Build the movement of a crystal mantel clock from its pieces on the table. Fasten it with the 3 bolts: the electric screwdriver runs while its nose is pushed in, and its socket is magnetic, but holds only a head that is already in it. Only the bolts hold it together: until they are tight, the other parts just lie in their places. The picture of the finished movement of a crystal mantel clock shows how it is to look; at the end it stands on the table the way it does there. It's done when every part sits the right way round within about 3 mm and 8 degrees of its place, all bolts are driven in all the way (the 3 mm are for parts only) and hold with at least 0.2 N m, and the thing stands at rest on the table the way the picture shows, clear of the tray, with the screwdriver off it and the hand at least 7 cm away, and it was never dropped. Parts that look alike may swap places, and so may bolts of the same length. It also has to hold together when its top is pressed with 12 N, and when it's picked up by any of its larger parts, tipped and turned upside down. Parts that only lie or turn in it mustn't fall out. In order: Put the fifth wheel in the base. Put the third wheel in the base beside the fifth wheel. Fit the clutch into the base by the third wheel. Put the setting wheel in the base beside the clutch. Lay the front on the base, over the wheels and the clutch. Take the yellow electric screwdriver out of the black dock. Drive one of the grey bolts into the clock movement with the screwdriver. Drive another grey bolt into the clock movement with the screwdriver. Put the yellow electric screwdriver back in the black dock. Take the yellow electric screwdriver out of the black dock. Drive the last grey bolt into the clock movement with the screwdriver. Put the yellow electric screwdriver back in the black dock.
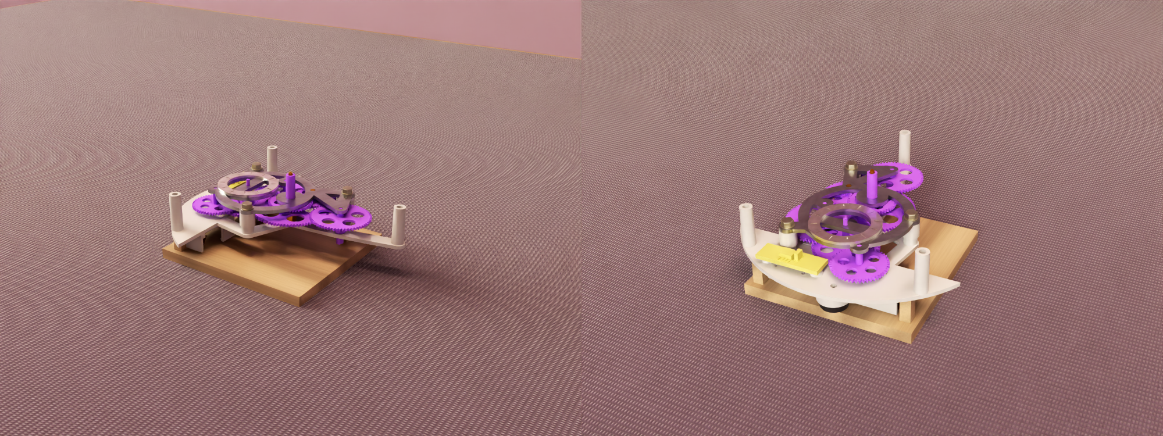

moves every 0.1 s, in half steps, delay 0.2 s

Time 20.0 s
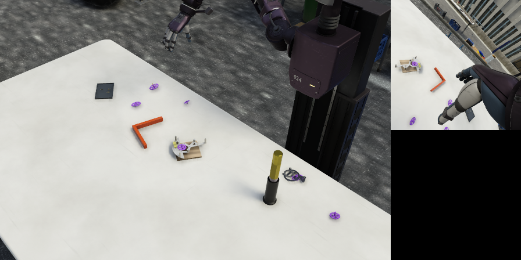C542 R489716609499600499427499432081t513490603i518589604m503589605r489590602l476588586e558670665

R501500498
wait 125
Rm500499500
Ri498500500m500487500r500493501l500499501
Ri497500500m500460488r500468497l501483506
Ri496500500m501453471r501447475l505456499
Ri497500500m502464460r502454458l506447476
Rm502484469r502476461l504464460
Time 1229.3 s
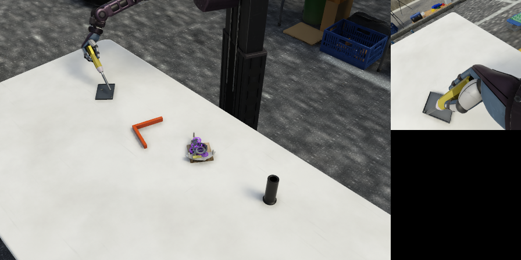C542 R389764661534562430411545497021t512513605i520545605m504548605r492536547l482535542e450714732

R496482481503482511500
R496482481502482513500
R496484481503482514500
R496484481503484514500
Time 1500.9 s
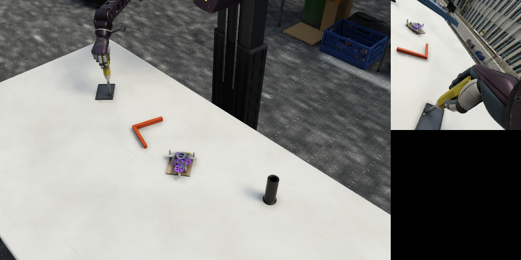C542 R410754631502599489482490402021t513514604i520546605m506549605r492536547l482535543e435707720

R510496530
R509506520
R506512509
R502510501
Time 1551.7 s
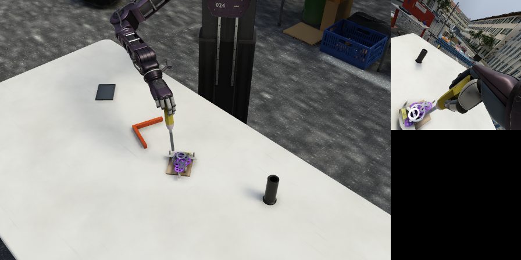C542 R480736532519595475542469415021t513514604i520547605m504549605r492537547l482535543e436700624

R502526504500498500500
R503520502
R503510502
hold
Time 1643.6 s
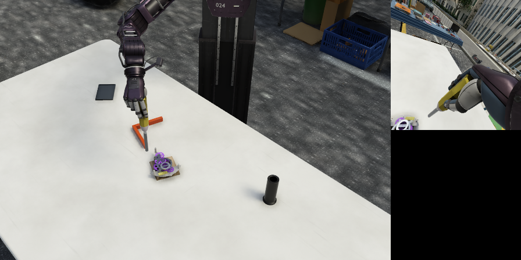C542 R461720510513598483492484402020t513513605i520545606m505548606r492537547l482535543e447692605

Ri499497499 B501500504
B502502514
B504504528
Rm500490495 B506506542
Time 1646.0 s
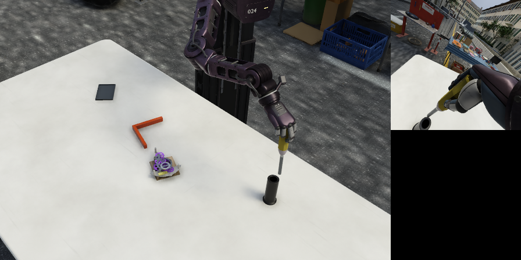C542 R569720481520598493546484412020t514514604i520545606m505548606r492537547l482535543e507692555

Rm498490495
hold
hold
Rm499489494
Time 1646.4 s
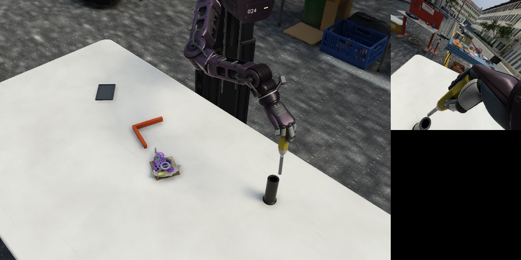C542 R569720482520598493545484412020t514514605i520545606m506548606r492537547l482535543e507692555

hold
hold
Rt499515497
hold
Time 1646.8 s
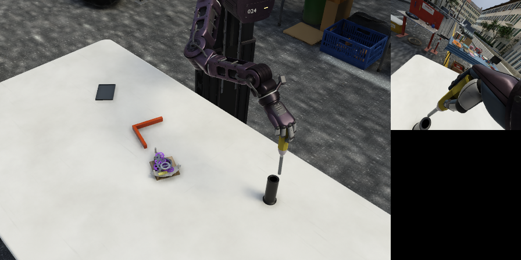C542 R569720482520598493545484412020t514514605i520545606m504548605r492537547l482535543e507692555

hold
hold
hold
hold
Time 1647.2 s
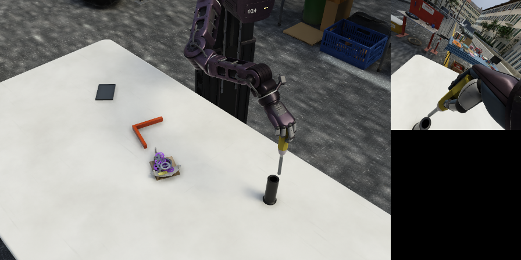C542 R569720482520598493546484412020t514514604i520545606m504548605r492537547l482535543e507692555

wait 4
Rt498515497
hold
hold
hold
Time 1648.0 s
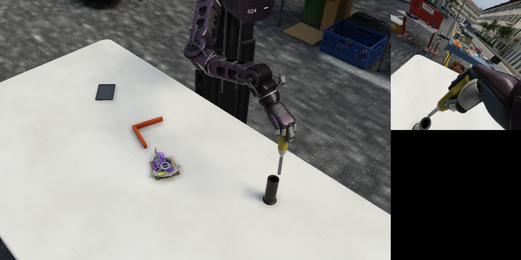C542 R569720482520598493546484412020t513514604i520545606m504548605r492537547l482535543e507692555

hold
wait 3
Ri499496498
hold
hold
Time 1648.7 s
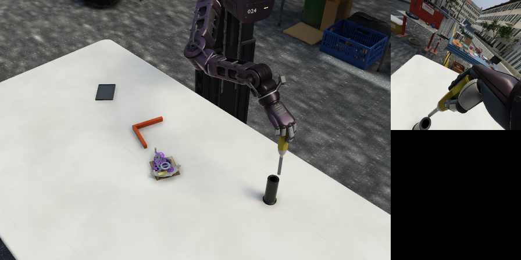C542 R569720482520598493546484412020t513514604i520544606m504548606r492537547l482535543e507692555

Ri499497499
hold
hold
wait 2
Rm500490495
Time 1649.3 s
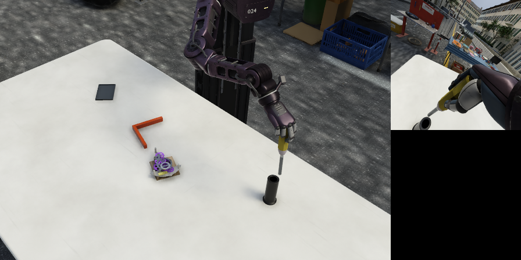C542 R569720482520598493546484412020t513513604i520544605m504548606r492537547l482535543e507692555

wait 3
Ri499496499
hold
hold
Rt500516497
hold
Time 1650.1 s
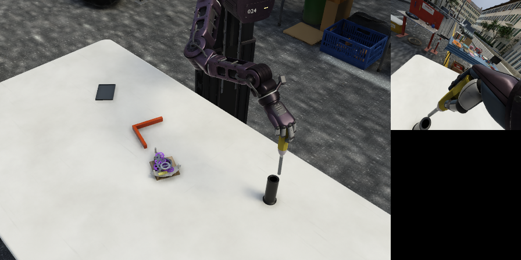C542 R569720482520598493545484412020t512513604i520544606m504548606r492537547l482535543e507692555

hold
hold
hold
hold
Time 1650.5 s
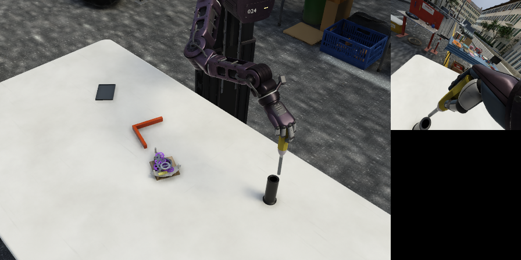C542 R569720482520598493545484412020t512513604i520544606m504548606r492537547l482535543e507692555

hold
hold
hold
hold
hold
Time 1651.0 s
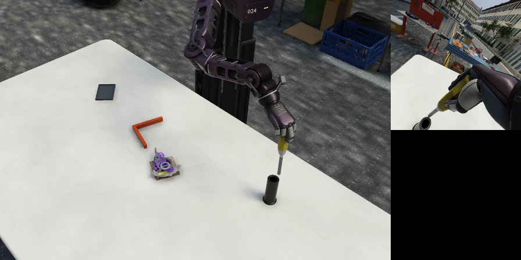C542 R569720482520598493545484412020t512513604i520544606m504548606r492537547l482535543e507692555

hold
hold
Rt501516497
hold
hold
Ri498496498
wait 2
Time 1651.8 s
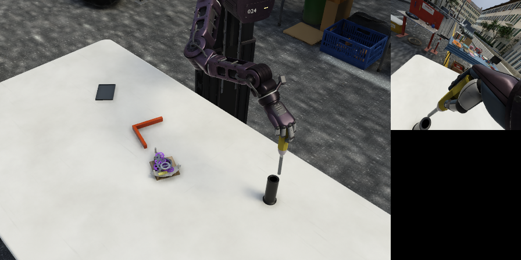C542 R569720482520598493545484412020t513513604i520544606m504548606r492537547l482535543e507692555

hold
hold
hold
Rt500515497
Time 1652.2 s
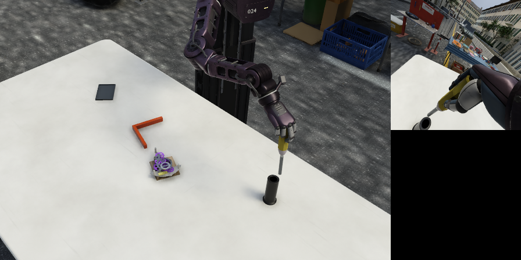C542 R569720482520598493546484412020t513513604i519545605m504548606r492537547l482535543e507692555

hold
hold
hold
Rt499515497
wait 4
Ri500496499
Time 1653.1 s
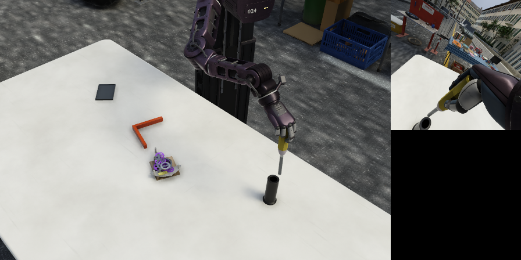C542 R569720482520598493545484412020t513513604i519544605m504548606r492537547l482535543e507692555

hold
hold
hold
Ri499496498
hold
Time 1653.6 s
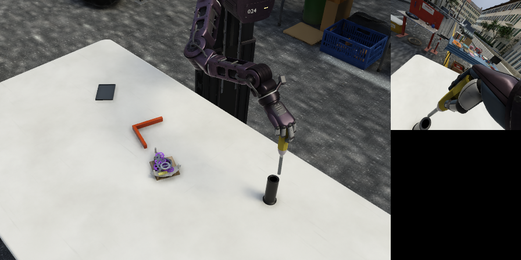C542 R569720482520598493546484412020t513513604i520544606m504548606r492537547l482535543e507692555

hold
hold
hold
hold
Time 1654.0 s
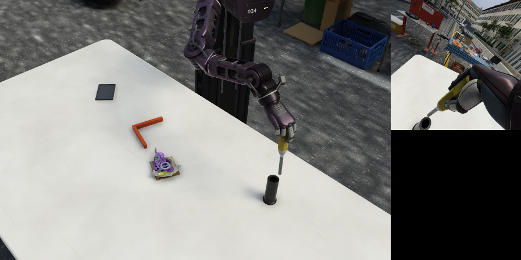C542 R569720482520598493546484412020t512513604i520544605m504548606r492537547l482535543e507692555

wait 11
Rt500516498
hold
hold
hold
hold
hold
hold
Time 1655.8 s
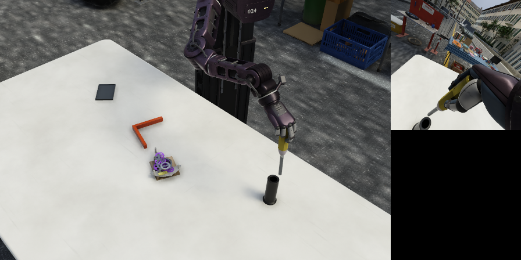C542 R569720482520598493546484412020t513514605i520544605m504548606r492537547l482535543e507692555

hold
hold
hold
hold
Rt501516497
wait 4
Rt500515497
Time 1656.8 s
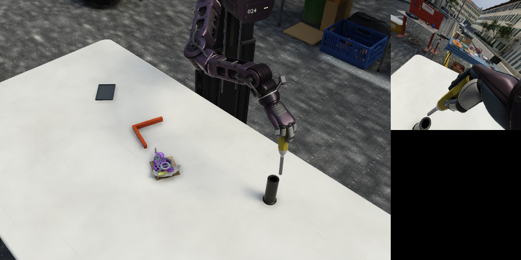C542 R569720482520598493546484412020t513514605i520544605m504548606r492537547l482535543e507692555

hold
hold
hold
hold
Rt499515497
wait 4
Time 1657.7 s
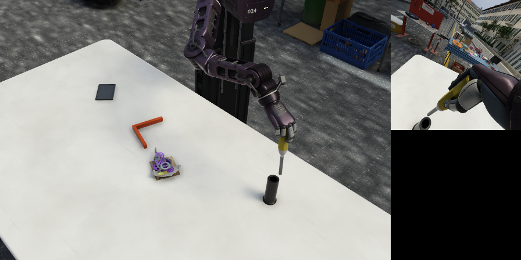C542 R569720482520598493546484412020t513514605i520544605m504548606r492537547l482535543e507692555

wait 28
R500498504
R495508508501500506500
R492518514504500509500
R493532512504500509500
R496544510503500507500
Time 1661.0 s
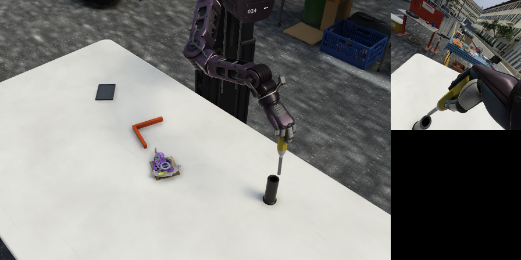C542 R569721482518598493546486412020t513514605i520544605m504548606r492537547l482535543e507693555

R499556506
R500562504
R501560503
R502556504
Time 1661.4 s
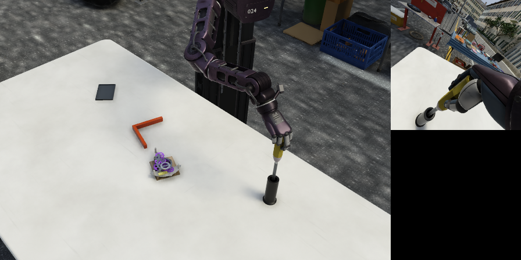C542 R568731483515599495546489412020t513514605i520544605m504548606r492537547l482535543e507695556

R500550504
R500544504
R501536503
R502528504
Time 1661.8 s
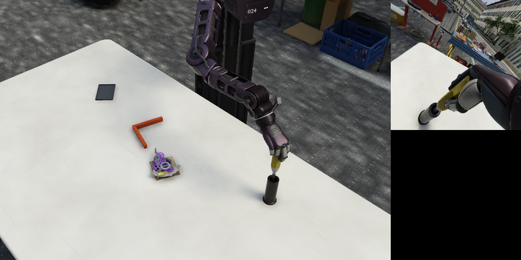C542 R567742483515599495546489412020t513514605i520544605m504548606r492537547l482535543e508700558

R501522503
R501516503
hold
R501500503
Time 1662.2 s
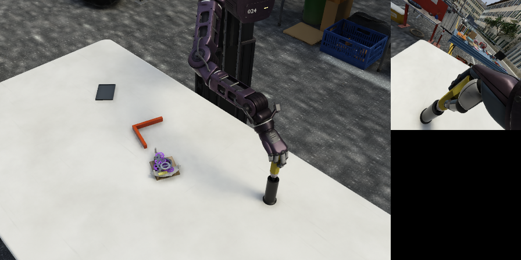C542 R567749483515599495546489412020t513514605i520544605m504548606r492537547l482535543e510703559

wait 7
R501500503
R501504503
R502506504
R502506504
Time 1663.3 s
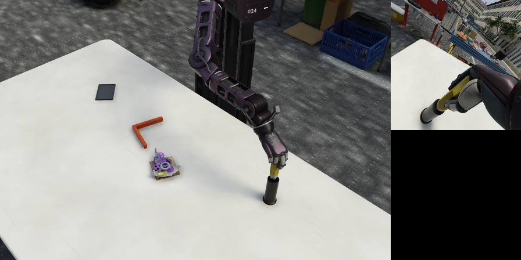C542 R567750483515599495546489412020t513514605i520544605m504548606r492537547l482535543e511703559

R501506503
R501506503
R501506503
R501506503
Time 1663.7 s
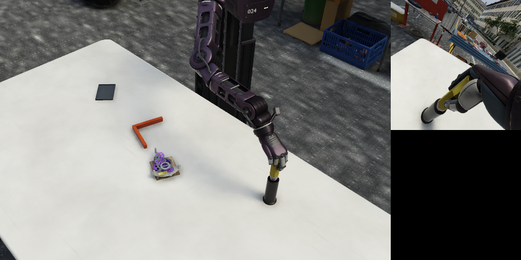C542 R568752483515599495546489412020t513514605i520544605m504548606r492537547l482535543e511704560

R501506503m500491496
R501506503
hold
R500496504
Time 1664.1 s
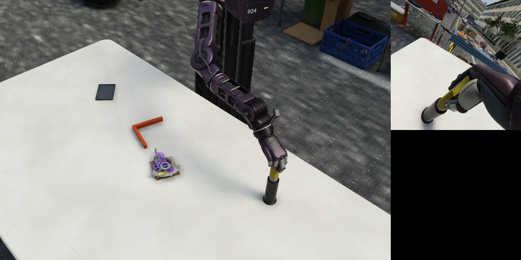C542 R568753483515599495546489412020t512514604i520544605m505548606r492537547l482535543e512704560

Ri499495498
R501496503
Rm500490495
Rm500489495
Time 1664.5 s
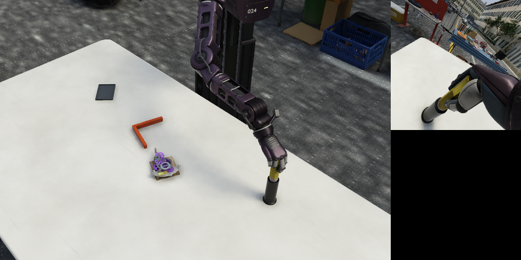C542 R568753483515599495546489412020t512514604i520544605m505548606r492537547l482535543e512704560

Rm500490495
Rt501515497
Rm499491496
hold
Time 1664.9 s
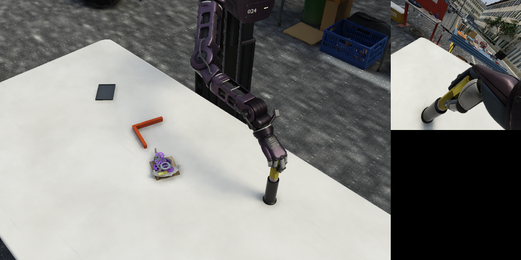C542 R568753483515599495546489412020t512514604i521544605m506548606r492537547l482535543e512704560

R502498504t500509499i499497499m499494498
Rt500501500i500499500m500499500
Rt500498500i500502500m501502500
Rt500496500i500504500m501504500
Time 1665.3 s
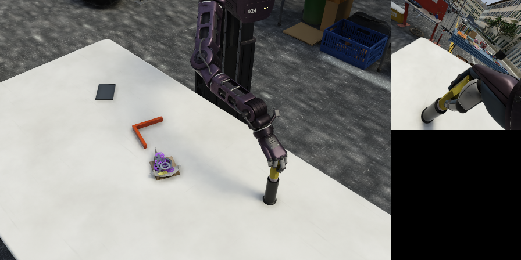C542 R568753483515599495546489412020t513514604i521544605m505549606r492537547l482535543e512704560

Rt500493500i501510500m500511499r500499501l500499501
Rt500483499i500526500m500526498
Rt500489500i500522500m499521499r500499503l500499504
Rt500497500i499518500r500498506l500499503
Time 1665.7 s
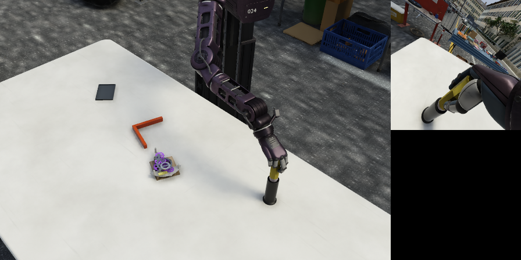C542 R568753483515599495546489412029t512510605i521549605m506553606r492536547l482535543e512704560

Rt500505500m499503500
Ri499503500r500500503l501499504
Rr500500502
Rt500502500r500500502
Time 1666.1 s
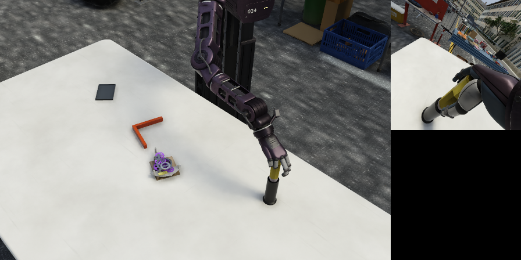C542 R568753483515599495546489412060t512501605i521573606m505574605r492534553l482533546e512704560

Rt500501500
hold
R500492504
R500474504
R500456504
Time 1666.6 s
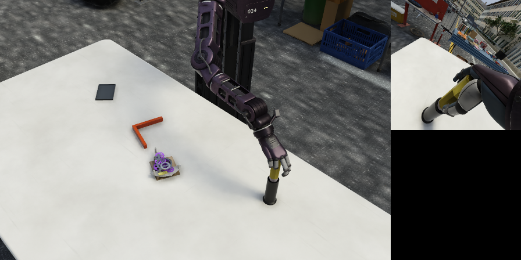C542 R568753483515599495546489412056t512505604i520573606m505574605r492534555l482533550e512704560

R501440503
R501430503
R501426503
R501428503
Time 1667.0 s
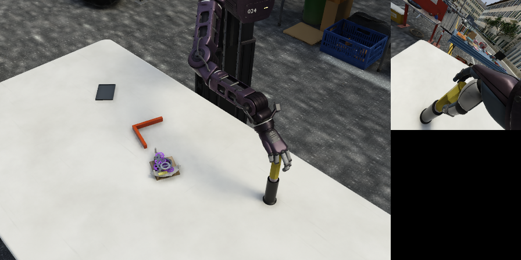C542 R568746483515599495546489412056t512505604i520573606m505574605r492534555l482533550e510702559

R502436501
R500442500
R500452500
R501460503
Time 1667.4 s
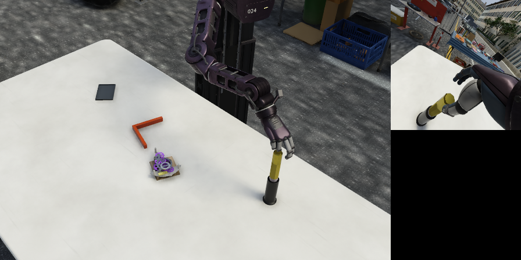C542 R568733483515599495546489412056t512505604i520573606m505574605r492534555l482533550e508698557

R502470504
R502478504
hold
R501496503
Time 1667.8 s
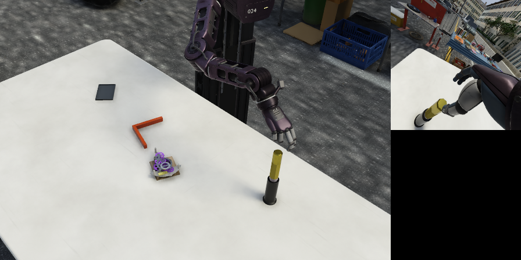C542 R567725483515599495546489412056t512505604i520573606m505574605r492534555l482533550e507694556

R501498503
hold
hold
hold
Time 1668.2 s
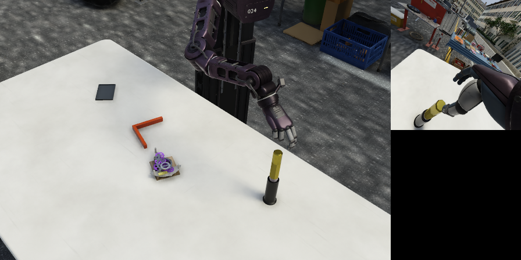C542 R567723483515599495546489412056t512505604i520573606m505574605r492534555l482533550e507694555

hold
hold
hold
hold
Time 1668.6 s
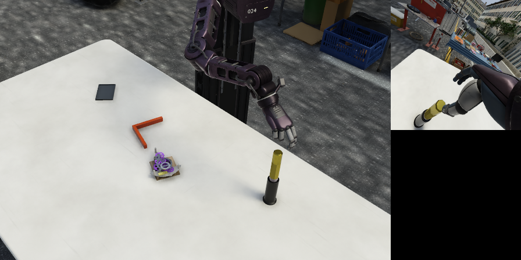C542 R567723483515599495546489412056t512505604i520573606m505574605r492534555l482533550e507694555

hold
hold
hold
hold
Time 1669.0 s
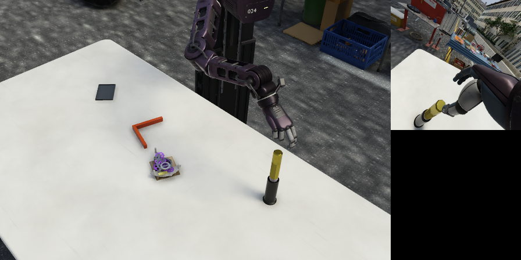C542 R567723483515599495546489412056t512505604i520573606m505574605r492534555l482533550e507694555

done
